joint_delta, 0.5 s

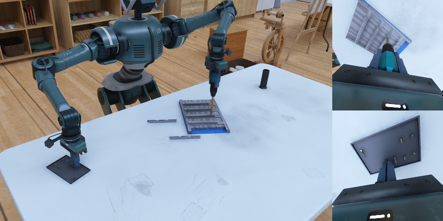R joints 72 80 -88 79 -90 73 80, 410 -555 775, 0 0 -100, -99 -17 0, 2. L joints 123 30 -120 98 -63 76 -42, 464 134 960, 1 1 -100, 99 -17 1, 33. Torso joints 315. Base. Camera 1356 -874 1575, -67 54 -50, 62 79 3

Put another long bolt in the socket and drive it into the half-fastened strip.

R499499500499501499499498 L498503501498500499496467 B500500500
